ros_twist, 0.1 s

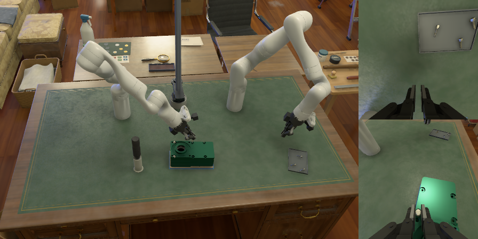R 386 16 141, -7 57 -82, 99 11 0, 11. L 387 501 108, -10 -24 -97, 91 -41 0, 10. Camera 1457 -208 1349, -70 10 -71, 12 99 2

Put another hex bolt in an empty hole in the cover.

right_twist: {linear: {x: 0.000, y: 0.000, z: 0.000}, angular: {x: 0.00, y: 0.00, z: 0.00}}
right_gripper: {position: 0.000}
left_twist: {linear: {x: 0.149, y: 0.145, z: -0.027}, angular: {x: 0.36, y: -0.28, z: -0.40}}
left_gripper: {position: 0.010}
